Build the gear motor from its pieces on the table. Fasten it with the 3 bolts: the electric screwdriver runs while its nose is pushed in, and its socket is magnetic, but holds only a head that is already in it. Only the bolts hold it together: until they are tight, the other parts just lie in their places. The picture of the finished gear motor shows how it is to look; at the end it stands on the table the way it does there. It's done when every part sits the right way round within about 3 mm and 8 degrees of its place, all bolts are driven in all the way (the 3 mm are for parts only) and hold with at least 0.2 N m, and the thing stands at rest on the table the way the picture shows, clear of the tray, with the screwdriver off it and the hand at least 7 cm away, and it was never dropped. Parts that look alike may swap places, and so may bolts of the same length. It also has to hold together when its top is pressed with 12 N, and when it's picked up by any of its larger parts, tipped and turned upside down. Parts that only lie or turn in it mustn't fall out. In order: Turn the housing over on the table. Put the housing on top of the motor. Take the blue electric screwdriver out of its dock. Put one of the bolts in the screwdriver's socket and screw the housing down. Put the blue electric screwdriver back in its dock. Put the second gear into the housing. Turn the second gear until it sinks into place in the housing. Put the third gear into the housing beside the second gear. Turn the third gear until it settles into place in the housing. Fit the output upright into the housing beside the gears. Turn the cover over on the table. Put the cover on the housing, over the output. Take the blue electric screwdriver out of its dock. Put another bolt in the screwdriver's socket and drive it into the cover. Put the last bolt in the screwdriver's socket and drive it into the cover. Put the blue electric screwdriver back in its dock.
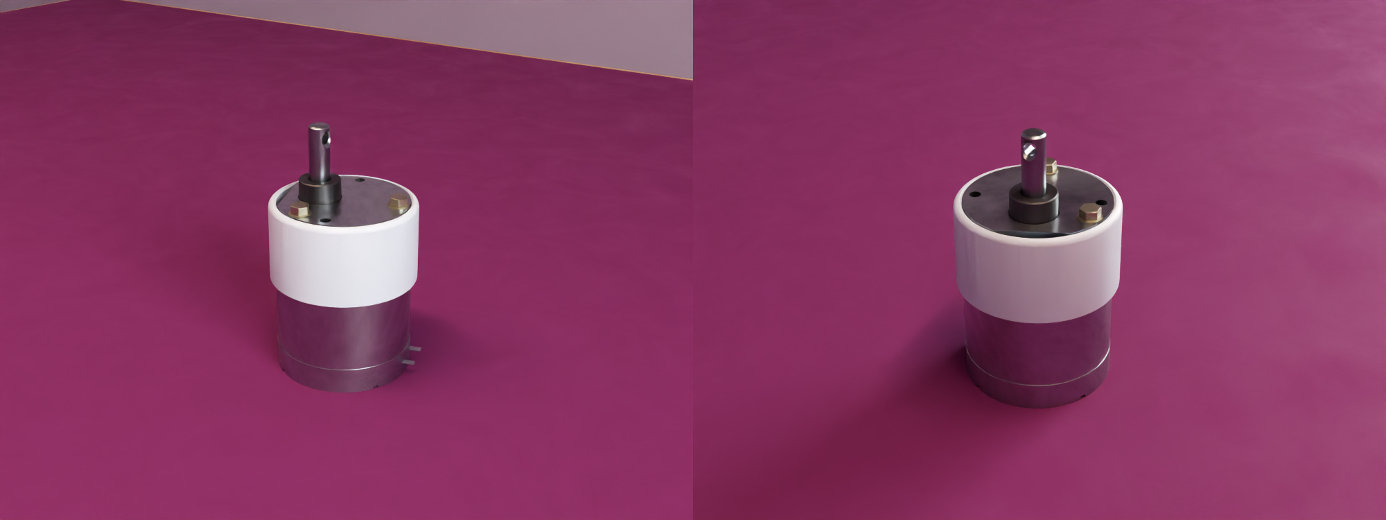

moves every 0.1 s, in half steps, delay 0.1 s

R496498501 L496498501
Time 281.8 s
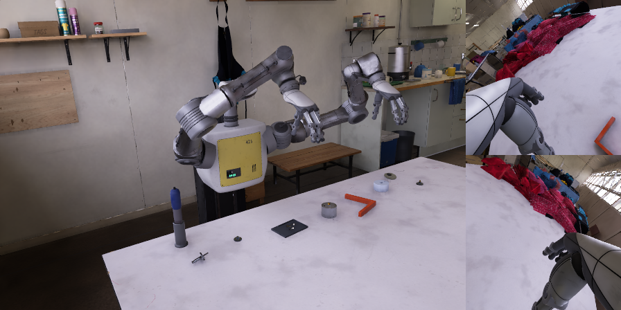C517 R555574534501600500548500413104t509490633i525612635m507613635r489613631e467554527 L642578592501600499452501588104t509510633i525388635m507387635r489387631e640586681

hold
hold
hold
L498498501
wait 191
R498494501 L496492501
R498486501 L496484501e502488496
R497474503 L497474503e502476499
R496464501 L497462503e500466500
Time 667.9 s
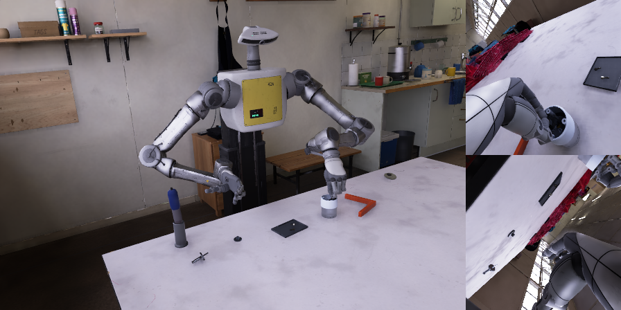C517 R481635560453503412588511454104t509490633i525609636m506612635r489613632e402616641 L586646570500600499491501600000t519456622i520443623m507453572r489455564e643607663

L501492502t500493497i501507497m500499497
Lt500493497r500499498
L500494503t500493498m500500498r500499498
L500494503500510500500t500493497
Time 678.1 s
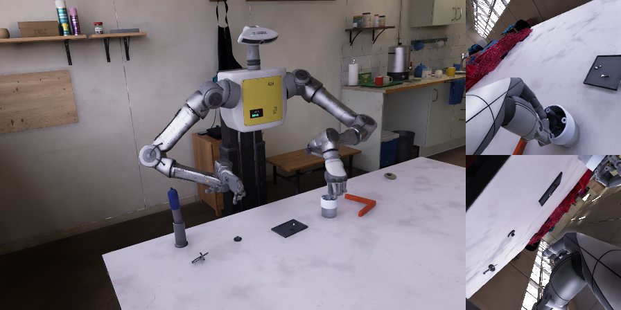C517 R481635560453503412588511454104t509490633i525609636m506612635r489613632e402616641 L586647570500600499491501600000t518457621i520443622m507453577r489456568e645603661

Li500502500m500500497r500500497
Lm500500497r500500497
Lr500499498
Lm500499498
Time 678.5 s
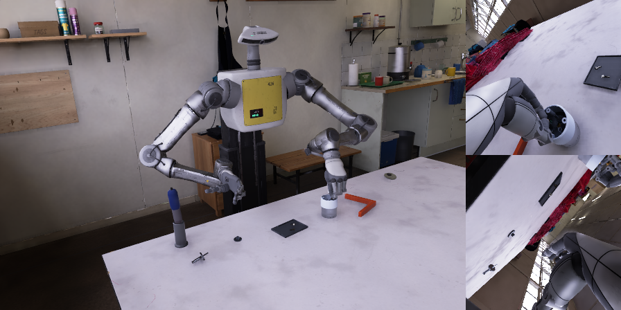C517 R481635560453503412588511454104t509490633i525609636m506612635r489613632e402616641 L586647570500600499491501600000t518457621i520443622m507453573r489456565e645603661

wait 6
L500498503
L500496503
L500494503
L500492503i501503499
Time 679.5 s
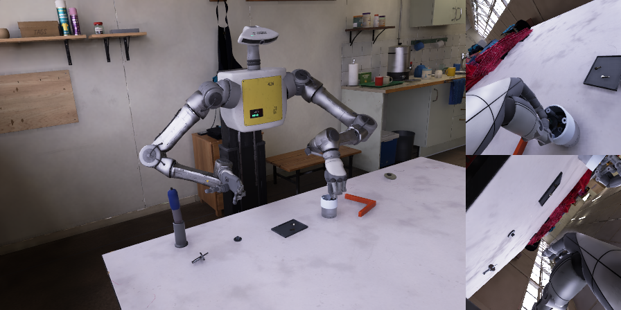C517 R481635560453503412588511454104t509490633i525609636m506612635r489613632e402616641 L586647570500600499491501600000t518457621i520443622m507452572r489455564e645603661

Lt500497499
L500494503t500496499i501504498m500500499r500499499
L500494503t500495498i500505497m500500498r500499498
L500492503t500494498i500506497m500500497
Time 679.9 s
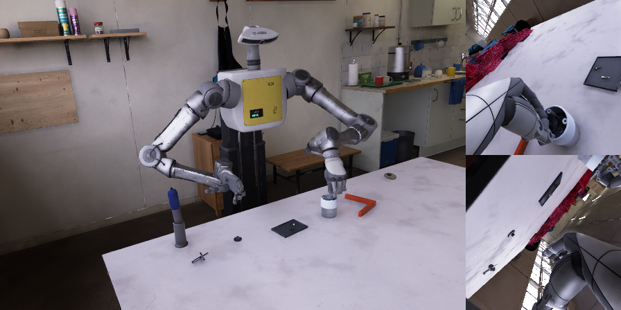C517 R481635560453503412588511454104t509490633i525609636m506612635r489613632e402616641 L586646570500600499491501600000t519457621i520443623m507452572r489455564e645603661

Lt500494498i501506497r500499498
L501496502500510500500t500494498r500499498
L501496502500526500500t500494498m500499499
L501498502500536500500t500494498i501507497
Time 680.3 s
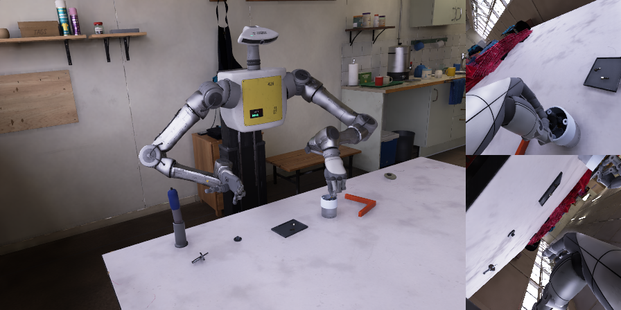C517 R481635560453503412588511454104t509490633i525609636m506612635r489613632e402616641 L586645570500600499493501600000t519457622i520443623m507452569r489454561e646602661

L501498502500538500500
L502498499498538501500t500493498
L500498500498538501500t501493497
L501498502500538500500t501492497i502507496e521460494
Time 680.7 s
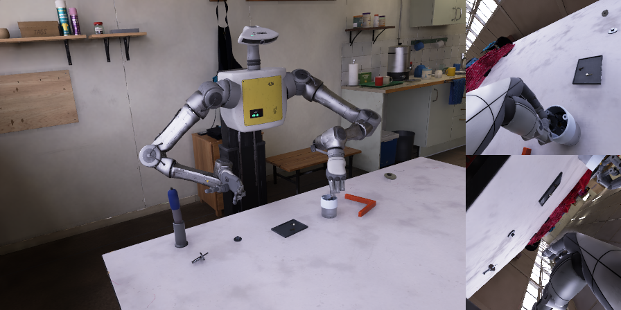C517 R481635560453503412588511454104t509490633i525609636m506612635r489613632e402616641 L586645570501600499519501598000t518457622i520444623m507451568r489453561e650597662

L501498502500536500500t501493497i502508496
L501498502500536503500t501493497m500500499
L501500502501538502500t501493497
L500500503500538500500
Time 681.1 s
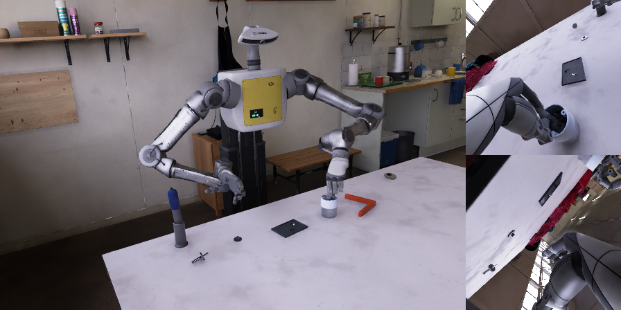C517 R481635560453503412588511454104t509490633i525609636m506612635r489613632e402616641 L586645570500600499545501590000t518456622i521444623m507451568r489453561e654589661

L500500503500538500500
L500498503501538502500
L500498503501538502500
L500498503500538500500
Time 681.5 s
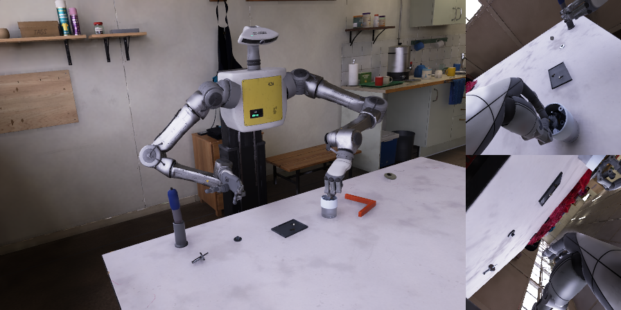C517 R481635560453503412588511454104t509490633i525609636m506612635r489613632e402616641 L586646570500600499567500574000t519456622i521443624m507451567r489453561e655581657

L500500503500538500500
L500500503500538500500e489472473
L500500503500536500500
L500500503500536500500
